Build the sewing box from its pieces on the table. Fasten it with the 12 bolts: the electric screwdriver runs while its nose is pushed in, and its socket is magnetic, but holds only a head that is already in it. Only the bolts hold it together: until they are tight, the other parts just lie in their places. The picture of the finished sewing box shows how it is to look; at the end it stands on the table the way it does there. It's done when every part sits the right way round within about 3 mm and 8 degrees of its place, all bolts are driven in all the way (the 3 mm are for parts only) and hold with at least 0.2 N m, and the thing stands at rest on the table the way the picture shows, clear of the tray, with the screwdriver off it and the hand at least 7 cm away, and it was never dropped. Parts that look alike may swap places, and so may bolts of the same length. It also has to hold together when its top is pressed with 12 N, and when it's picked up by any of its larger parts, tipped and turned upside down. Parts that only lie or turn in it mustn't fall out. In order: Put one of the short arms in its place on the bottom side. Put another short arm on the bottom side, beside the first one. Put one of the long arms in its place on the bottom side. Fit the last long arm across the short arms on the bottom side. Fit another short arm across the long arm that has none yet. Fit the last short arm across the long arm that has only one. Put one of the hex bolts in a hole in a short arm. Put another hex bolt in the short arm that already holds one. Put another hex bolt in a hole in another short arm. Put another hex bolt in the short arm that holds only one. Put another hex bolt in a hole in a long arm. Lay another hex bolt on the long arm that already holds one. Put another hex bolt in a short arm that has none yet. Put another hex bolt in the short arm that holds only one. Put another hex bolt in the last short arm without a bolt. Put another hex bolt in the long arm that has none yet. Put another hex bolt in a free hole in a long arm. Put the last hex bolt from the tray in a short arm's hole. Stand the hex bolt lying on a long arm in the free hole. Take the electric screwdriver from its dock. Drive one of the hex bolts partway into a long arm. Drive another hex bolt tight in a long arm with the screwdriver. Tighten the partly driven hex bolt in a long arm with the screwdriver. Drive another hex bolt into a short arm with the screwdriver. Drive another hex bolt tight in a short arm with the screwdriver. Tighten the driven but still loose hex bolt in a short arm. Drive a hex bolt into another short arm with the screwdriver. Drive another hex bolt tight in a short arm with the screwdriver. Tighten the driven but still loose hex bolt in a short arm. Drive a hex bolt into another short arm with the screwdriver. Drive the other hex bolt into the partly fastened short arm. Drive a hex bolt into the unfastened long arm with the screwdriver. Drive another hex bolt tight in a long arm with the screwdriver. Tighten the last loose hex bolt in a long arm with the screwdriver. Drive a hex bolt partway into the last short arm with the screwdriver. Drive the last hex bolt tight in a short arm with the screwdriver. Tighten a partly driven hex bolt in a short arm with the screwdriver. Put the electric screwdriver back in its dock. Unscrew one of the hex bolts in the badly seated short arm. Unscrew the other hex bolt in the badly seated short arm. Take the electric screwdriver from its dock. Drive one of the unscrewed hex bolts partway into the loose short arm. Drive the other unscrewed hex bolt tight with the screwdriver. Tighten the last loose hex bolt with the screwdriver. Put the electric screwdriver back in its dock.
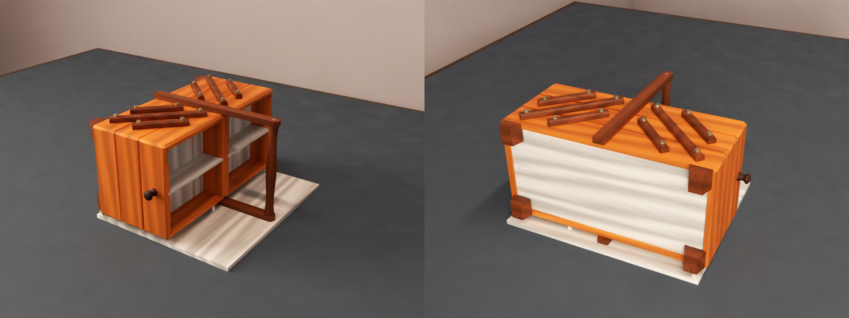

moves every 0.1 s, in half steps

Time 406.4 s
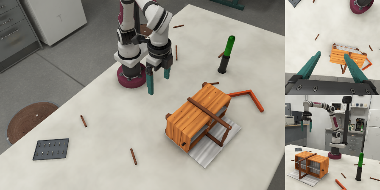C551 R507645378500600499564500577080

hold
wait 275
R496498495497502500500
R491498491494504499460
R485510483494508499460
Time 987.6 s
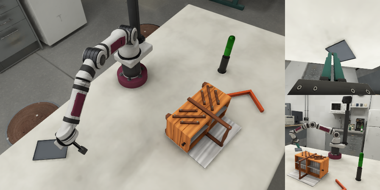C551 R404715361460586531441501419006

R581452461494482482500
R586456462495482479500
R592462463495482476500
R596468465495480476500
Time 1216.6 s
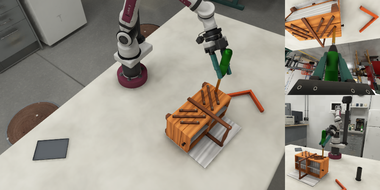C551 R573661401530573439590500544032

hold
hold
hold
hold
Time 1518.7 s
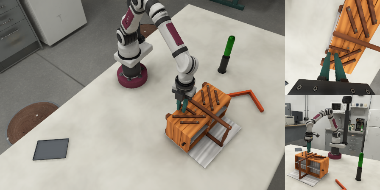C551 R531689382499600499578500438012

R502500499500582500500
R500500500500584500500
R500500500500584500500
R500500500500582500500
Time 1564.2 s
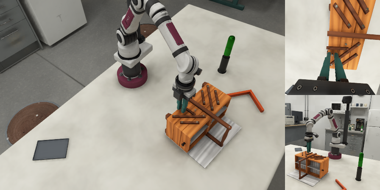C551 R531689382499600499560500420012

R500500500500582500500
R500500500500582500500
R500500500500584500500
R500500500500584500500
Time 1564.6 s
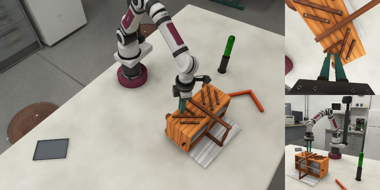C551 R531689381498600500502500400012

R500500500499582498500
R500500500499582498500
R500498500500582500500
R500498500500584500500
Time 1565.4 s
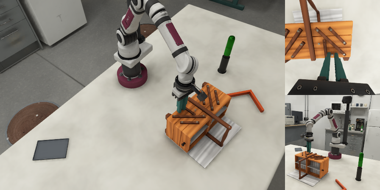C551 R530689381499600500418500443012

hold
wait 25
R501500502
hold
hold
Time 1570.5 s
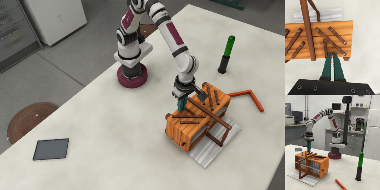C551 R530689381499600500418499443006

hold
hold
hold
hold
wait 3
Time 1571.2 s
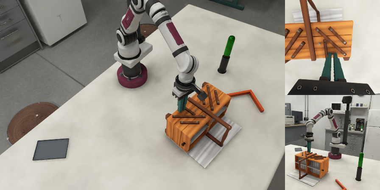C551 R530689381499600500418499443006

R500500500502498499500
R501500502502472499500
R501500502500438500500
R503500500500420500500
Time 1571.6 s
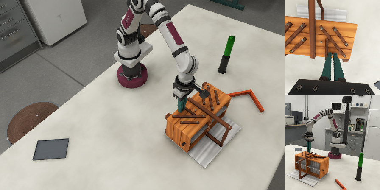C551 R530689381499600500432499427006

R502500499500416500500
R502500499500418500500
R502500499500416500500
R500500500500414500500
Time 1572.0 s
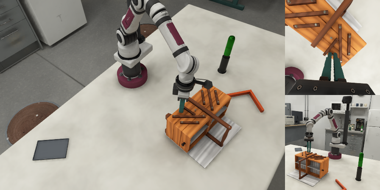C551 R531689381498600499487499401006

R500500500499416498500
R501500502500416500500
R501500502501418502500
R501500502500416500500
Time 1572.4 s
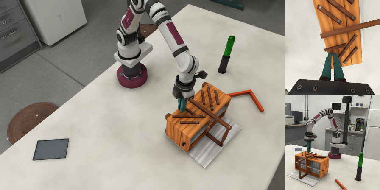C551 R531689382498600498547499412006

R501500502502416499500
R501500502502416499500
R501500502501418502500
R501500502500418500500
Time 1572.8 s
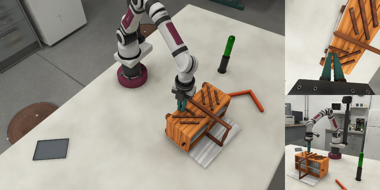C551 R531689382499600498590499456006

R501500502500416500500
R501500502500416500500
R501500502501416502500
R501500502501416502500
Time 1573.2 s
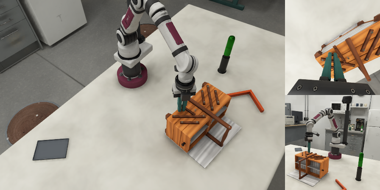C551 R530689382500600498599500517006

R501500502500418500500
R501500502502418499500
R501500502503416500500
R501502502500416500500
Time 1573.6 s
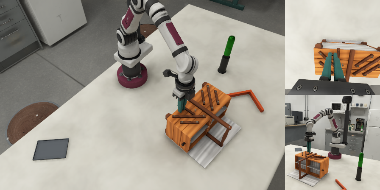C551 R530689382501600499570500571006

R501502502500418500500
R501500502500418500500
R500500500500416500500
R500500500500416500500
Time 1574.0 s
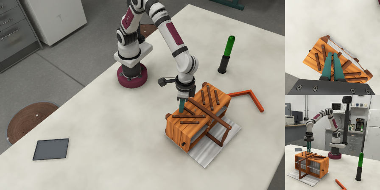C551 R530689382501600499516500599006

R500500500500416500500
R500500500500416500500
R500500500500416500500
R500500500500418500500
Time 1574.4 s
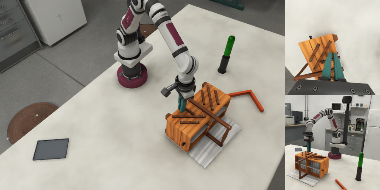C551 R530689382501600500455500589006

R500500500499418498500
R500500500499418498500
R500500500500416500500
R500500500498416501500
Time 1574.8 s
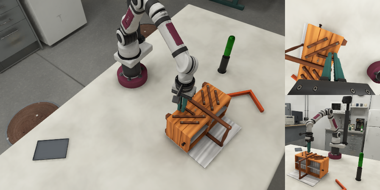C551 R530689381501600501416500553006

R500500500500420500500
R500500500500446500500
R500500500500478500500
hold
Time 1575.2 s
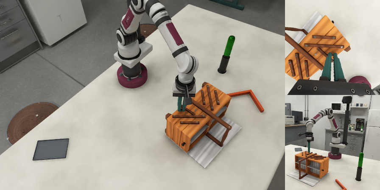C551 R530689381500600501400500509006

hold
hold
R501500502500500500515
R501500502500500500506
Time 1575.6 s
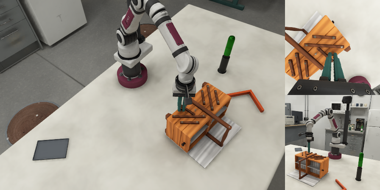C551 R530689381500600501400500508006

hold
R500500500
hold
hold
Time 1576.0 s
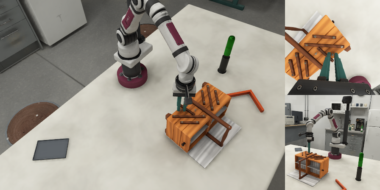C551 R530689381500600501400500508012

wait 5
R500500500500504500500
R500500500500530500500
R499500498500562500500
R499500498500580500500
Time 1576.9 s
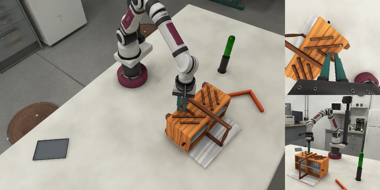C551 R530689381500600501403500523012

R500500500500584500500
R500500500500584500500
R498500501500584500500
R498500501500584500500
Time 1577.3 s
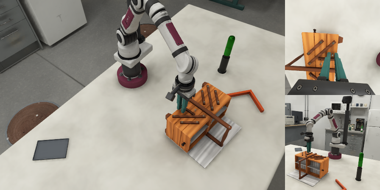C551 R529689382501600500440500580012

R501500502500584500500
R500500500500584500500
R500500500500584500500
R500500500502582499500
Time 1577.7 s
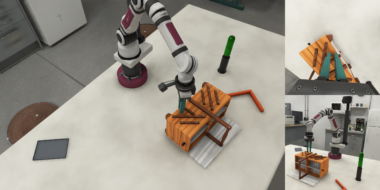C551 R529689382501600499499501600012

R502498499502582499500
R502498499500582500500
R500500500500584500500
R500502500500584500500
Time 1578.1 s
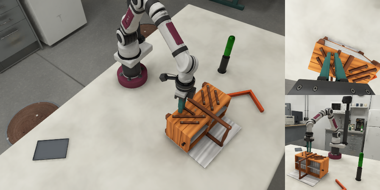C551 R530689382501600499557500582012

R500502500500584500500
R500500500500582500500
R500500500502582499500
R502500499502584499500
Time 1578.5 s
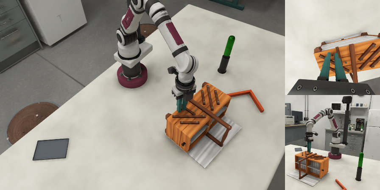C551 R530689382501600498594500534012

R502500499500584500500
R500500500500582500500
R500500500500584500500
R500500500500584500500
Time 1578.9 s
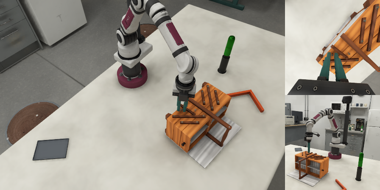C551 R531689382500600498596500472012

R500500500500582500500
R500500500500582500500
R500500500500584500500
R498500501499584498500
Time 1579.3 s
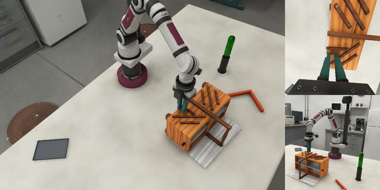C551 R531689382499600499562500421012

R498500501499582498500
R498500501500582500500
R500500500500584500500
R500500500500584500500
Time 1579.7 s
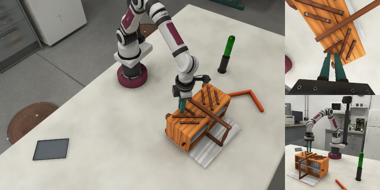C551 R531689381498600499504499400012

R500500500502582499500
R500500500500584500500
R501500502500584500500
R501500502500584500500
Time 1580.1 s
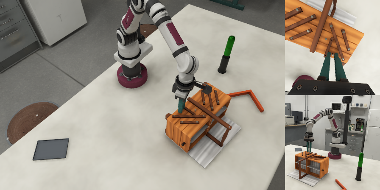C551 R530689381499600500445499416012

R501500502500578500500
R500500500500552500500
R500500500
hold
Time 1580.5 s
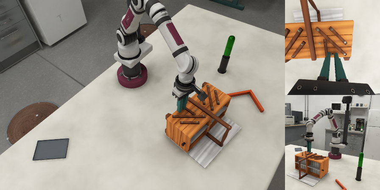C551 R530689381499600501418500443012

R500500500500500500500
hold
hold
hold
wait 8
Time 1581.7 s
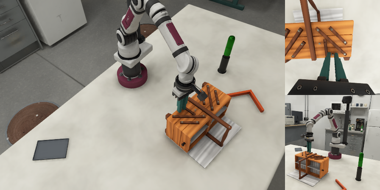C551 R530689381499600501418500443012

hold
hold
hold
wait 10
R499498498
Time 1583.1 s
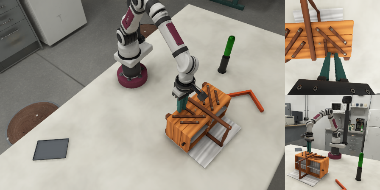C551 R530689381499600501418500443012

hold
hold
hold
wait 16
R501502502
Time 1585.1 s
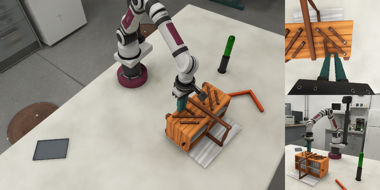C551 R530689381499600501418500443012

hold
R500500500
hold
hold
R500500500500500500494
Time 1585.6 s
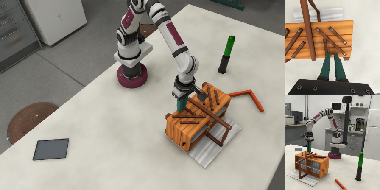C551 R530689381499600501418500443012

hold
hold
hold
R500500500500500500497
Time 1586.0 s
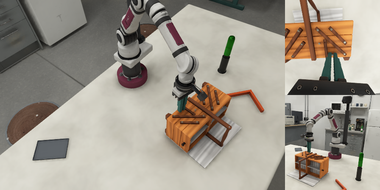C551 R530689381499600501418499443006

hold
hold
R500500500500500500504
hold
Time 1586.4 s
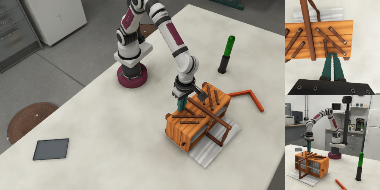C551 R530689381499600501418499443006

hold
hold
hold
hold
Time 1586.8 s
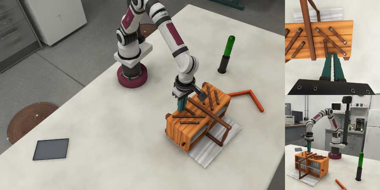C551 R530689381499600501418499443006

hold
hold
hold
hold
R500500500500494500500
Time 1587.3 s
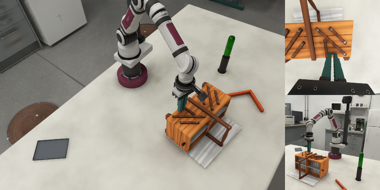C551 R530689381499600501418499443006

R500500500500466500500
R500500500500434500500
R500500500499420498500
R500502500499418498500
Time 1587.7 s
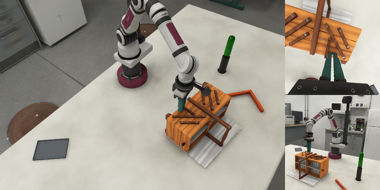C551 R530689381499600500447499415006

R502502499500418500500
R502502499500416500500
R502500499500416500500
R503500500500418500500
